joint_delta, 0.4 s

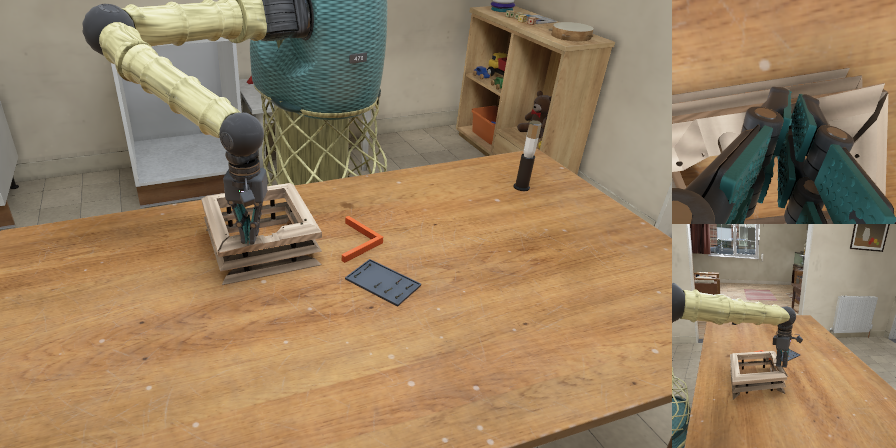R joints 111 71 56 99 -85 -75 58, 696 -544 126, 0 0 -100, -55 -84 0, 5. Torso joints 639. Base. Camera 1705 -862 816, -74 39 -54, 46 89 1

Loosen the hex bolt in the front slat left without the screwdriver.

R500500500500500500501495 B500500500
